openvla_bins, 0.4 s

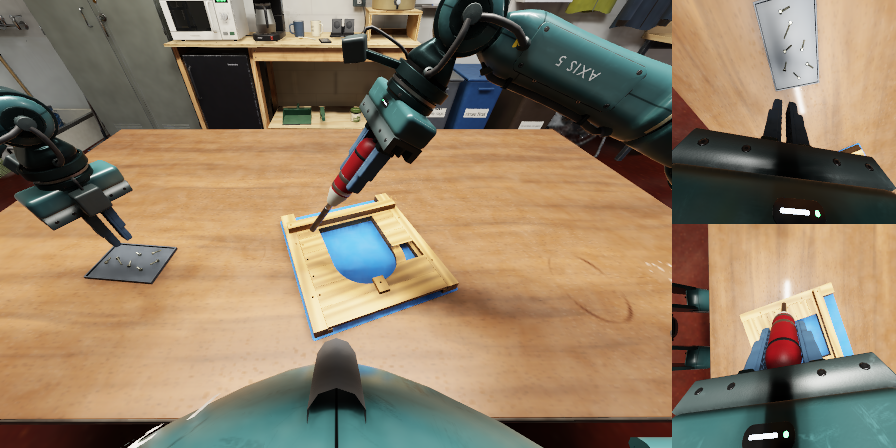R 25 -73 373, -51 63 59, -20 -75 63, 34. L -388 22 443, 0 72 69, 50 -60 62, 8. Base. Head 0 44. Camera 444, 0 -72 -69

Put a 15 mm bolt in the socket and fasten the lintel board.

128 128 128 128 128 128 1 128 128 127 128 128 128 21 150 159 128 128 128
